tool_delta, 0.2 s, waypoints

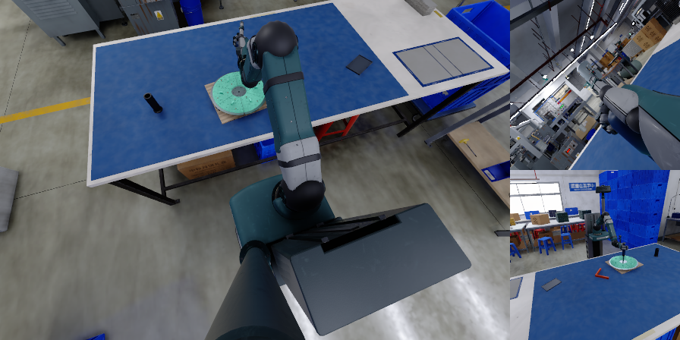R -116 501 833, -80 -4 60, 60 -3 80, 0, tips 65 95 80, 22 42 76, 5 42 77. Base. Camera 733, 0 93 36, 100 0 0

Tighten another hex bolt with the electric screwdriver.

R498499500500500500500t498501500i500500494m500501494 B500500500
